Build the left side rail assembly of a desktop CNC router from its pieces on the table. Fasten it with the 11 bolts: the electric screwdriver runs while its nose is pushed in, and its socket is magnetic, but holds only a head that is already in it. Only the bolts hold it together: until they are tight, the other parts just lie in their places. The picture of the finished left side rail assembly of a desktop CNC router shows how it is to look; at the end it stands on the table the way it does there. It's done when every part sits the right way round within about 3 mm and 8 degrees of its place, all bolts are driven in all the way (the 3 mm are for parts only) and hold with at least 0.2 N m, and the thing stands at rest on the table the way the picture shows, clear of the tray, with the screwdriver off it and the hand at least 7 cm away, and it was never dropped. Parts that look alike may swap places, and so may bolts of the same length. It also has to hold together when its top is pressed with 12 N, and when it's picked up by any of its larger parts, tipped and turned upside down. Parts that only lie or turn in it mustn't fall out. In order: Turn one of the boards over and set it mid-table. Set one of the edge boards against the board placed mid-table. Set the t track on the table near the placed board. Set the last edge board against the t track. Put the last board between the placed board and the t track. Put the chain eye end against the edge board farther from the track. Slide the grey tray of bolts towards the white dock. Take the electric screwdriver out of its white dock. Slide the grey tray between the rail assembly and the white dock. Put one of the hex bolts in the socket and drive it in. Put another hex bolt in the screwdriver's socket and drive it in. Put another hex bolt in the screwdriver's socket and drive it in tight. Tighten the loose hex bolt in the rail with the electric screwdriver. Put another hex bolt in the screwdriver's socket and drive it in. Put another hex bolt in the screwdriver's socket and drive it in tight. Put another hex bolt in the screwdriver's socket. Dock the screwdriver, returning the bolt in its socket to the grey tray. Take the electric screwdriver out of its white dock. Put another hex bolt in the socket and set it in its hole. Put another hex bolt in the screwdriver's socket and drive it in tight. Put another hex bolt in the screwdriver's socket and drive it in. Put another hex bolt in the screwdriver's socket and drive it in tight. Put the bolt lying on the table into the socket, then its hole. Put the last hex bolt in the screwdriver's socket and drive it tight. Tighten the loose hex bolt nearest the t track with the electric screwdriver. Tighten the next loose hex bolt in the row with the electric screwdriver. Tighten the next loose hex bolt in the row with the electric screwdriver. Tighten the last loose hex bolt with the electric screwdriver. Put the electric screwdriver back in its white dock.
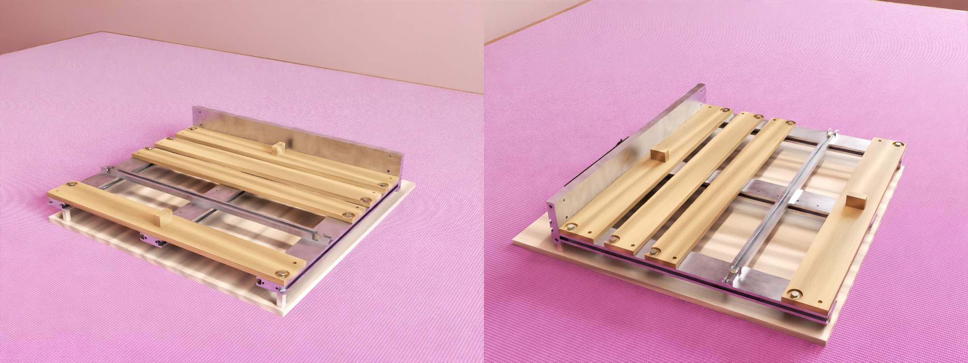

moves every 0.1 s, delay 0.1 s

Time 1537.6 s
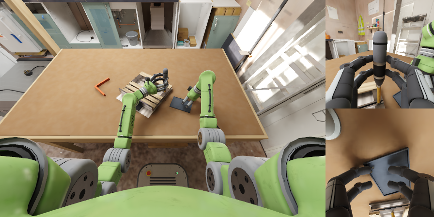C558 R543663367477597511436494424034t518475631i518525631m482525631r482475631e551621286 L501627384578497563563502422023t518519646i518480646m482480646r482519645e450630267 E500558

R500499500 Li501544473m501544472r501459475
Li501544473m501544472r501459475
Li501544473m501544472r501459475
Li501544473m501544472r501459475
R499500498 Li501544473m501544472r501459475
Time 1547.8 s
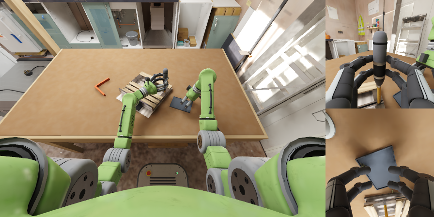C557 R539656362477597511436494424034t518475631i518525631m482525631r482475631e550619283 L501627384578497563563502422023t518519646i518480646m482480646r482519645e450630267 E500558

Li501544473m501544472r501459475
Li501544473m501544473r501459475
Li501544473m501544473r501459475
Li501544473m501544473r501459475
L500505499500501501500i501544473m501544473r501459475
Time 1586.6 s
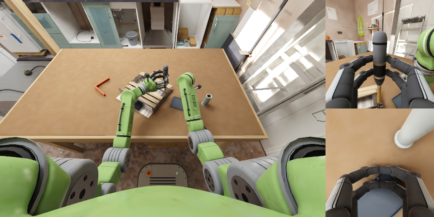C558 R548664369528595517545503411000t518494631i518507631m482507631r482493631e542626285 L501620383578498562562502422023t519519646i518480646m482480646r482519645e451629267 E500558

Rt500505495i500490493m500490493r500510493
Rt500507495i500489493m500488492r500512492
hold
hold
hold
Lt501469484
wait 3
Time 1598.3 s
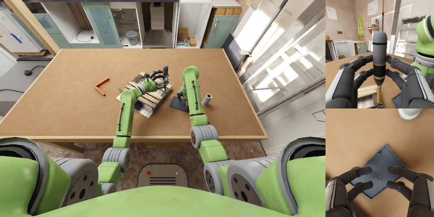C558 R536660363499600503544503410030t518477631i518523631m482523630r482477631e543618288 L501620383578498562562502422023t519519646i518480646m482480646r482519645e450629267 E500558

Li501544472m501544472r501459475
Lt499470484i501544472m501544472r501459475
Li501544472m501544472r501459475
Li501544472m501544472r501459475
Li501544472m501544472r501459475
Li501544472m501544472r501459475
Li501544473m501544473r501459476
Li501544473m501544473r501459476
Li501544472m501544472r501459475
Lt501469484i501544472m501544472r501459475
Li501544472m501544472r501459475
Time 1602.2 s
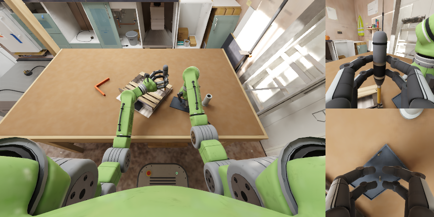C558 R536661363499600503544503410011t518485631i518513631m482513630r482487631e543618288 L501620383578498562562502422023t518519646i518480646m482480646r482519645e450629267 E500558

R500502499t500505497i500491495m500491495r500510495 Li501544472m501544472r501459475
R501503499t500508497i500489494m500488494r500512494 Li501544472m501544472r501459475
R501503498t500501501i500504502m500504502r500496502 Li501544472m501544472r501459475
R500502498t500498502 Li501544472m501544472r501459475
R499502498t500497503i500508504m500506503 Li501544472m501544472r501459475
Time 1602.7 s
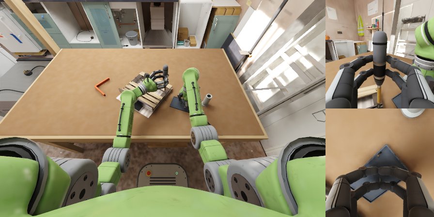C558 R536662363499600503544503410001t518490629i518507628m482508628r482492629e544619288 L501620383578498562562502422023t518519646i518480646m482480646r482519645e450629267 E500558

R499503499 Li501544472m501544472r501459475
R500505499 Li501544472m501544472r501459475
R501507499 Li501544472m501544472r501459475
R500506499 Li501544472m501544472r501459475
R500503499 Li501544472m501544472r501459475
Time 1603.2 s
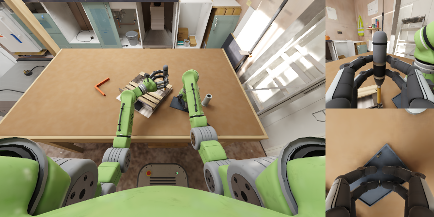C558 R536665363499600502544503410009t518487631i518512630m482512630r482488630e544621287 L501620383578498562562502422023t518519646i518480646m482480646r482519645e450629267 E500558

R500501499 Li501544472m501544472r501459475
Li501544472m501544472r501459475
Li501544472m501544472r501459475
Li501544472m501544472r501459475
Rr500499501 Li501544472m501544472r501459475
Lt499470484i501544472m501544472r501459475
Li501544472m501544472r501459475
Rt500500499 Li501544472m501544472r501459475
Rm500501501 Li501544472m501544472r501459475
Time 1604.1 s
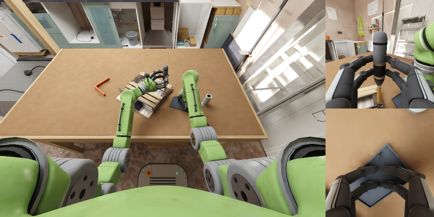C558 R536666363499600503544503410009t518488631i518513630m482512630r482488630e544621288 L501620383578498562562502422023t518519646i518480646m482480646r482519645e450629267 E500558

Li501544472m501544472r501459475
R500501499t500501500i500499500m500499501r500501501 Li501544472m501544472r501459475
Rt500505501i500496501m500496501r500504501 Li501544472m501544472r501459475
Rr500505500 Li501544472m501544472r501459475
Rt500504500i500495500m500495500r500505500 Lt501469484i501544472m501544472r501459475
Rt500504500i500494500m500495500r500505500 Li501544472m501544472r501459475
Rt500500499i500498499m500499500r500501500 Li501544472m501544472r501459475
Rt500501499i500498498m500498499r500502499 Li501544472m501544472r501459475
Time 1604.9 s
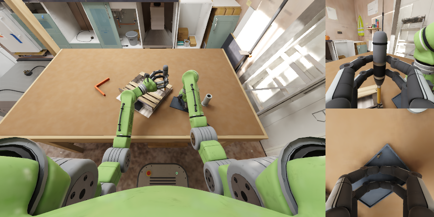C558 R536666363499600503544503410000t518493631i518507631m482507630r482493630e544621288 L501620383578498562562502422023t518519646i518480646m482480646r482519645e450629267 E500558

R500501498 Li501544472m501544472r501459475
Rt500501499 Li501544472m501544472r501459475
Rm500498499r500502499 Li501544472m501544472r501459475
Li501544472m501544472r501459475
Li501544472m501544472r501459475
Li501544472m501544472r501459475
Li501544472m501544472r501459475
Li501544472m501544472r501459475
Re500491499 Li501544472m501544472r501459475
Li501544472m501544472r501459475e500499501
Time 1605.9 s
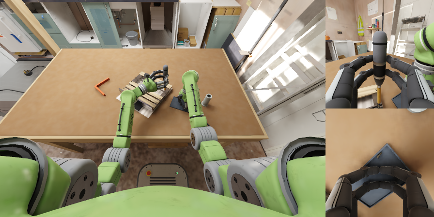C558 R536666363499600503544503410000t518493630i518507630m482507630r482493630e544621287 L501620383578498562562502422023t518519646i518480646m482480646r482519645e450629267 E500558

Li501544472m501544472r501459475
R500499498 Li501544472m501544472r501459475
R500497499 Li501544472m501544472r501459475
Li501544472m501544472r501459475
Li501544472m501544472r501459475
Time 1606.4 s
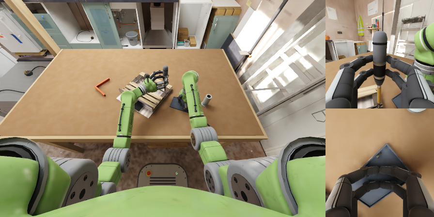C558 R536667363499600503544503410000t518493630i518507630m482507630r482493630e544620287 L501621383578498562562502422023t518519646i518480646m482480646r482519645e450629267 E500558

Li501544472m501544472r501459475
Li501544472m501544472r501459475
Li501544472m501544472r501459475
Li501544472m501544472r501459475
Ri500498499 Li501544472m501544472r501459475
R500496499t500503498i500495497m500494497r500506497 Li501544472m501544472r501459475
R499491499t500506496i500491494m500490494r500510494 Li501544472m501544472r501459475
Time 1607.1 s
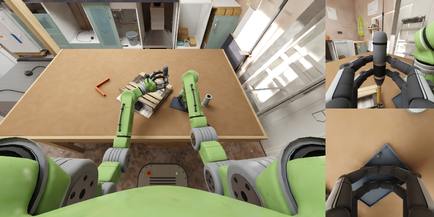C558 R536666363499600503544503410000t518493630i518507630m482507630r482493630e544620287 L501621383578498562562502422023t518519646i518480646m482480646r482519645e450629267 E500558

R499489499t500507496i500490494m500489493r500511493 Li501544472m501544472r501459475
R499489499500501500500 Li501544472m501544472r501459475
R500492499 Li501544472m501544472r501459475
Li501544472m501544472r501459475
Li501544472m501544472r501459475
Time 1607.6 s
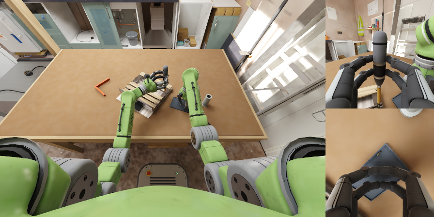C558 R536662363499600503543503410000t518495629i518505629m482507630r482494630e543618288 L501621383578498562562502422023t518519646i518480646m482480646r482519645e450629267 E500558

Li501544472m501544472r501459475
Rt500504498i500493496m500492495r500508495 Li501544472m501544472r501459475
Rt500501500i500497499m500496498r500504498 Li501544472m501544472r501459475
Li501544472m501544472r501459475
Rt500501499 Li501544472m501544472r501459475
Ri500497498 Li501544472m501544472r501459475
Li501544472m501544472r501459475
Li501544472m501544472r501459475
Li501544472m501544472r501459475
Li501544472m501544472r501459475
Li501544472m501544472r501459475
Rr500503498 Li501544472m501544472r501459475
Rm500497498 Li501544472m501544472r501459475
Li501544472m501544472r501459475
Li501544472m501544472r501459475
Li501544472m501544472r501459475
R500504498 Li501544472m501544472r501459475
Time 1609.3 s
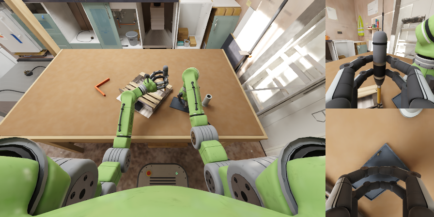C558 R536662363499600503543503410000t518493630i518506629m482506630r482494630e543618288 L501621383578498562562502422023t518519646i518480646m482480646r482519645e450629267 E500558

R500508498 Li501544472m501544472r501459475
R500509499 Li501544472m501544472r501459475
R500507500 Li501544472m501544472r501459475
R500505499 Lt499470484i501544472m501544472r501459475
R500503499 Li501544472m501544472r501459475
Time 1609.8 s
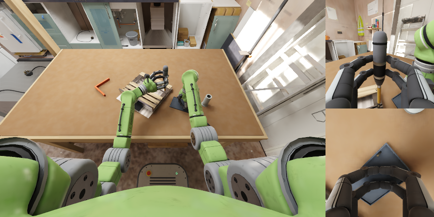C558 R536666363499600502543502410000t518493630i518506629m482506630r482494630e543620287 L501621383578498562562502422023t518519646i518480646m482480646r482519645e450629267 E500558

Rt500500499i500499499m500499499r500501499 Li501544472m501544472r501459475
Rt500497500i500503500m500503500r500497500 Li501544472m501544472r501459475
Rt500495501i500506501m500506501r500494501 Li501544472m501544472r501459475
Rt500495501i500506501m500506501r500493501 Li501544472m501544472r501459475
Rr500495501 Li501544472m501544472r501459475
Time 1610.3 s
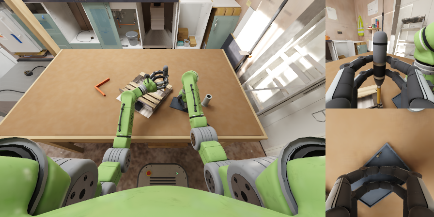C558 R536667363499600503543503410002t518491630i518508630m482509630r482492630e543620287 L501621383578498562562502422023t518519646i518480646m482480646r482519645e450629267 E500558

Li501544472m501544472r501459475
Li501544472m501544472r501459475
Lt501469484i501544472m501544472r501459475
Li501544472m501544472r501459475
Li501544472m501544472r501459475
Li501544472m501544472r501459475
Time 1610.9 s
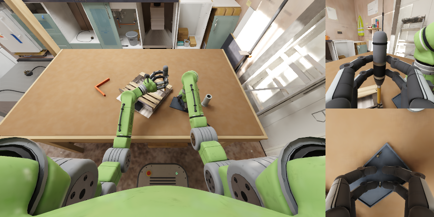C558 R536667363499600503543503410009t518487630i518512630m482512630r482488630e543620287 L501621383578498562562502422023t518519646i518480646m482480646r482519645e450629267 E500558

Li501544472m501544472r501459475
Li501544472m501544472r501459475
Li501544472m501544472r501459475
Li501544472m501544472r501459475
Li501544472m501544472r501459475
R500500499 Li501544472m501544472r501459475
R500501499 Li501544472m501544472r501459475
R500502499r500500501 Li501544472m501544472r501459475
Li501544472m501544472r501459475
Rt500501500m500500501 Li501544472m501544472r501459475
Rt500505500i500495500m500496501r500504501 Li501544472m501544472r501459475
R500501498 Li501544472m501544472r501459475
Rt500504500i500495500m500496500r500505500 Li501544472m501544472r501459475
Rt500504500i500495500m500495500r500505500 Li501544472m501544472r501459475
Rt500504500i500496500 Li501544472m501544472r501459475
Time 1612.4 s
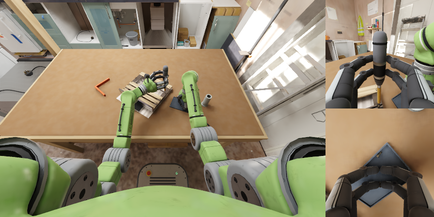C558 R536667363499600503543503410000t518492630i518508630m482509630r482492630e544620287 L501621383578498562562502422023t518519646i518480646m482480646r482519645e451629267 E500558

R501498499t500499499i500499499m500499500r500501500 Li501544472m501544472r501459475
R501499499t500500499i500497498m500498499r500502499 Li501544472m501544472r501459475
R500503499t500500498m500498498r500502498 Li501544472m501544472r501459475
Rt500503499i500496498m500497498r500503498 Li501544472m501544472r501459475
Rr500503499 Li501544472m501544472r501459475
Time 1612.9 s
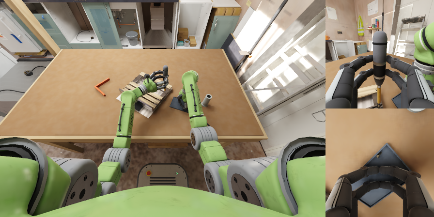C558 R536667363499600503543503410000t518492630i518506630m482508630r482494630e544620287 L501621383578498562562502422023t518519646i518480646m482480646r482519645e450629267 E500558

Li501544472m501544472r501459475
Rt500502499 Li501544472m501544472r501459475
R500499498 Li501544472m501544472r501459475
Li501544472m501544472r501459475
R500502499 Li501544472m501544472r501459475
Li501544472m501544472r501459475
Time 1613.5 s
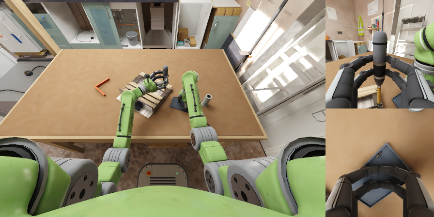C558 R536667363499600502543503410000t518493630i518506630m482508630r482494630e544620287 L501621383578498562562502422023t518519646i518480646m482480646r482519645e450629267 E500558

R500502499 Li501544472m501544472r501459475
Li501544472m501544472r501459475
Re500490498 Li501544472m501544472r501459475
R500499499 Li501544472m501544472r501459475
R500498498 Li501544472m501544472r501459475
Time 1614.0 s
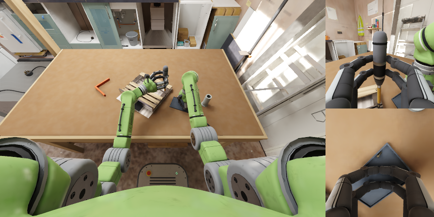C558 R536668363499600502543503410000t518493630i518506630m482508630r482494630e544620287 L501623383578498562562502422023t518519646i518480646m482480646r482519645e450630267 E500558

Li501544472m501544472r501459475
R500498499 Li501544472m501544472r501459475
Li501544472m501544472r501459475
R500498499 Li501544472m501544472r501459475
Li501544472m501544472r501459475
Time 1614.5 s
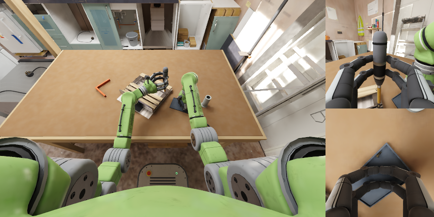C558 R536669363499600502543503410000t518493630i518506630m482508630r482494630e544620286 L501624383578498562562502422023t518519646i518480646m482480646r482519645e450630267 E500558

Li501544472m501544473r501459475
Li501544472m501544473r501459475
Li501544472m501544472r501459475
R500496499t500504497i500493496m500493496r500507496 Li501544472m501544472r501459475
R500491500t500507496i500489494m500489494r500511494 Li501544472m501544472r501459475
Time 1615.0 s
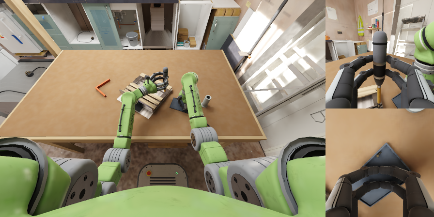C558 R536669363499600502543503410000t518493630i518506630m482507630r482494630e544620286 L501624383578498562562502422023t518519646i518480646m482480646r482519645e450630267 E500558

R500489499t500508496i500488493m500488493r500512493 Li501544472m501544472r501459475
R501488498t500507496 Li501544472m501544472r501459475
R501492498t500507495r500512492 Li501544472m501544473r501459475
Li501544472m501544473r501459475
R500499499 Li501544472m501544472r501459475
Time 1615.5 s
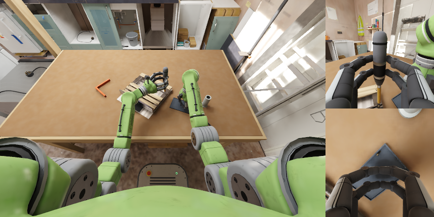C558 R536664363499600503543503410000t518494630i518505630m482507630r482494630e544618287 L501624383578498562562502422023t518519646i518480646m482480646r482519645e450630267 E500558

Li501544472m501544472r501459475
Li501544472m501544472r501459475
Li501544472m501544472r501459475
Li501544472m501544473r501459475
Li501544472m501544473r501459475
Li501544472m501544472r501459475
Li501544472m501544472r501459475
Li501544472m501544472r501459475
Li501544472m501544472r501459475
Li501544472m501544473r501459475
Li501544472m501544473r501459475
Li501544472m501544472r501459475
Li501544472m501544472r501459475
Li501544472m501544472r501459475
Li501544472m501544472r501459475
Li501544472m501544473r501459475
Lt499470484i501544472m501544473r501459475
Li501544472m501544472r501459475
Li501544472m501544472r501459475
Li501544472m501544472r501459475
Li501544472m501544472r501459475
Li501544472m501544472r501459475
Li501544472m501544472r501459475
Li501544472m501544472r501459475
Li501544472m501544472r501459475
Li501544472m501544472r501459475
Lt501469484i501544472m501544472r501459475
Li501544472m501544472r501459475
Li501544472m501544472r501459475
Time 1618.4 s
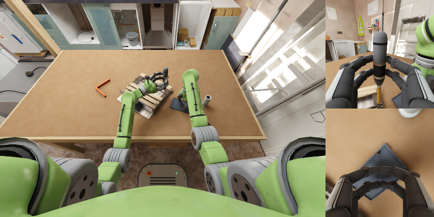C558 R536664363499600503543503410000t518494630i518505630m482507630r482494630e544618287 L501624383578498562562502422023t518519646i518480646m482480646r482519645e450630267 E500558

Li501544472m501544472r501459475
Li501544472m501544472r501459475
Li501544472m501544473r501459475
Li501544472m501544473r501459475
Li501544472m501544472r501459475
Li501544472m501544472r501459475
Li501544472m501544472r501459475
Li501544472m501544472r501459475
Li501544472m501544472r501459475
R500498499 Li501544472m501544473r501459475
R499495499500500501500 Li501544472m501544473r501459475
R496493498500501505500 Li501544472m501544472r501459475
R490491497501503510500 Li501544472m501544472r501459475
R485490497501505516500 Li501544472m501544472r501459475
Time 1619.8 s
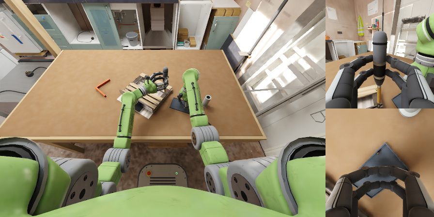C558 R535663362496600502543504410000t518494630i518505630m482507630r482494630e544617287 L501624383578498562562502422023t518519646i518480646m482480646r482519645e450630267 E500558

R481490498501506522500 Li501544472m501544472r501459475
R479490499501508526500 Li501544472m501544473r501459475
R479489499501510527500 Li501544472m501544473r501459475
R481485501502511527500 Li501544472m501544472r501459475
R484482502502511527500 Li501544472m501544472r501459475
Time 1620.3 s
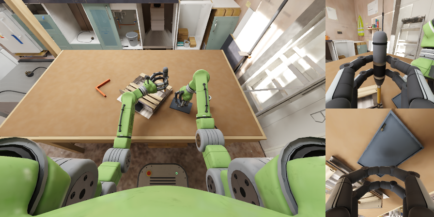C558 R524657362459591508525520405000t518494630i518505630m482507630r482494630e548617283 L501624383578498562562502422023t518519646i518480646m482480646r482519645e450630267 E500558

R487481503502511528500 L501497498i501544472m501544472r501459475
R491480504502512528500 L505493497500499500500i501544472m501544472r501459475
R495480505502513527500 L511486495i501544472m501544473r501459475
R499480507502514527500 L520477492i501544472m501544473r501459475
R503480508502515527500 L526469490501499500500i501544472m501544472r501459475
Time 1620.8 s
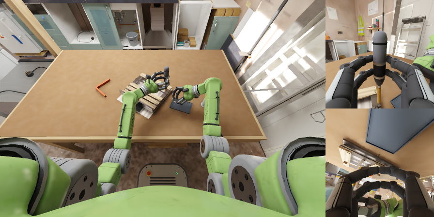C558 R517645365424560524492528404000t518494630i518505630m482507630r482494630e553622276 L503621382578498563563502422023t518519646i518480646m482480646r482519645e451630266 E500558

R508482508502515527500 L530465488i501544472m501544472r501459475
R514484508502516527500 L531463488500498499500i501544472m501544472r501459475
R520486509502517527500 L530462488i501544472m501544473r501459475
R525489508502516526500 L530461487500499500500i501544472m501544473r501459475
R527491507502515524500 L531462487501499500500i501544472m501544472r501459475
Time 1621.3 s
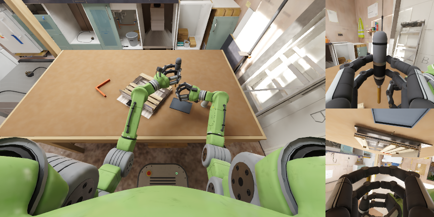C558 R523634371415518549453517413000t518494630i518505630m482507630r482494630e555628267 L519603377576498565565501424023t518519646i518480646m482480646r482519645e454625265 E500558

R525494505501513521500 L529467488i501544472m501544472r501459475
R518497503501510515500 L524475490500499499500i501544472m501544472r501459475
R511498501501506509500 L517484492i501544472m501544472r501459475
R504499500 L509493495i501544472m501544472r501459475
L503499498501500500500i501544472m501544473r501459475
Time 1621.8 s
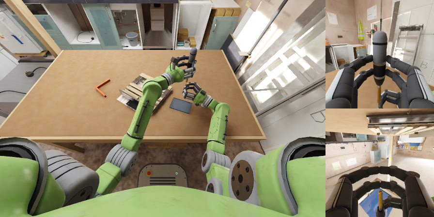C558 R535631375425490565434500425000t518494630i518505630m482507630r482494630e555631262 L533589371575498566566501425023t518519646i518480646m482480646r482519645e459619266 E500558

L501500499i501544472m501544473r501459475
Li501544472m501544472r501459475
Li501544472m501544472r501459475
Li501544472m501544472r501459475
Li501544472m501544473r501459475
Li501544472m501544473r501459475
Li501544472m501544472r501459475
Li501544472m501544472r501459475
Li501544472m501544472r501459475
